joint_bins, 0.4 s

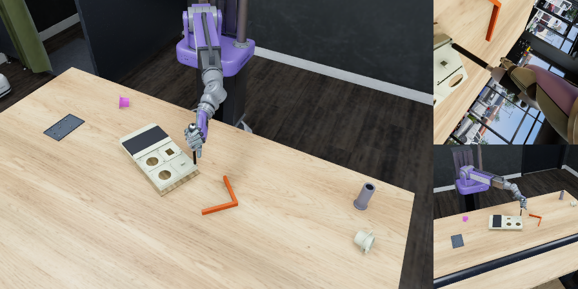R joints -34 90 110 -59 -36 -23, 751 313 186, 77 -57 -28, 56 82 -14, 0, tips 65 96 79, 21 44 85, 5 35 81, -11 33 77, -28 41 74. Torso joints 530. Base. Camera 1430 808 1021, -63 -33 -71, -47 88 1

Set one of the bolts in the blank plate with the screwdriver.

128 129 125 129 127 127 0 128 128 128 128 128 128 128 128 128 128 128 128 128 128 128 128 128 128 128
